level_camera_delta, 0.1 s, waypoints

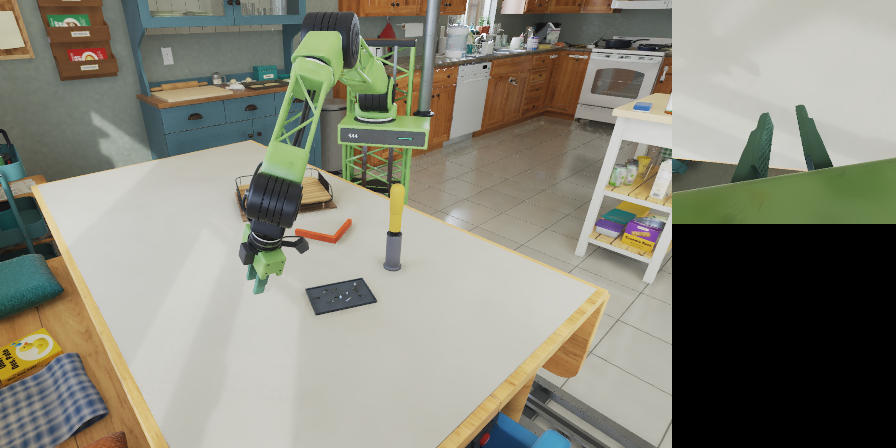R -182 535 729, -28 94 20, 48 32 -82, 30. Base. Camera 600, 0 47 89, 100 1 0

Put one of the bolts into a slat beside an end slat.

R530500510501512523500 B500500500
